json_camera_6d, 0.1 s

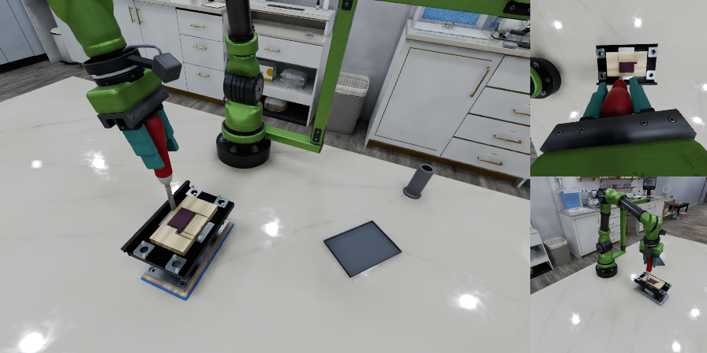R -170 -39 424, 18 77 62, -22 64 -73, 38. Camera 500, 6 -74 -67
{"arm": {"position": [-0.170, -0.039, 0.424], "rotation": [0.958, 0.002, -0.287, -0.221, 0.644, -0.733], "gripper": 0.038}}

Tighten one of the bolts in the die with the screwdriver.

{"arm": {"position": [-0.171, -0.035, 0.427], "rotation": [0.958, 0.003, -0.287, -0.221, 0.645, -0.732], "gripper": 0.000}}
